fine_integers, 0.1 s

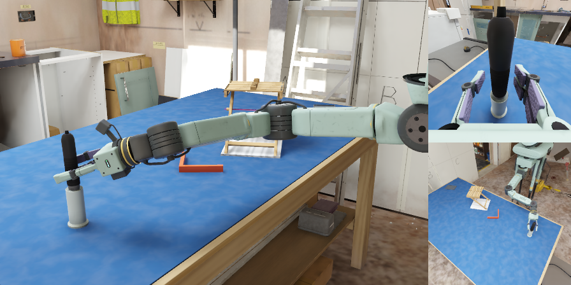R 878 470 132, 85 40 -35, 43 -90 1, 58. Base. Camera 27 1085 529, 56 -77 -32, -81 -58 -1
87779,46994,13227,-23324,-5431,-16278,5836,0,0,0

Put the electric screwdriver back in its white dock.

87650,46909,13212,-23310,-5429,-16288,5837,-2,-12,0
